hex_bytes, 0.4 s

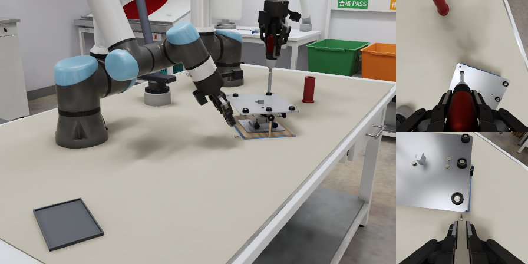R 90 368 1127, 48 87 13, 27 0 -96, 14. L 240 204 1337, -2 100 1, 47 2 -88, 38. Camera 433, 0 34 94, 100 0 0

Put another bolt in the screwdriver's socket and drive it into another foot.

800800800800800800D608037FB83E800800800ABF
